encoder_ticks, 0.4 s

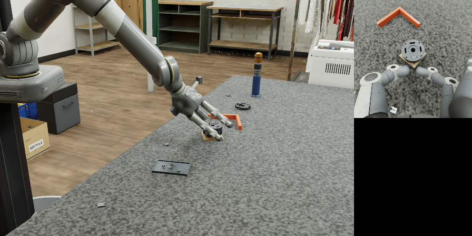R joints 34 50 26 94 25 31 -10, 747 -28 836, 42 44 -79, 71 -70 -1, 14, tips 0 -20 158, 30 124 157, 0 17 160, -30 124 157. Torso joints 705. Base. Camera 798 -1292 1339, -10 93 -36, 99 11 0
2431,2611,2345,3114,2337,2401,1933,14,0,-20,158,30,124,157,0,17,160,-30,124,157,705,0,0,2048

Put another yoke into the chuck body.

2178,2542,2112,3082,2087,2477,2424,14,0,-20,158,30,124,157,0,17,160,-30,124,157,705,0,0,2048
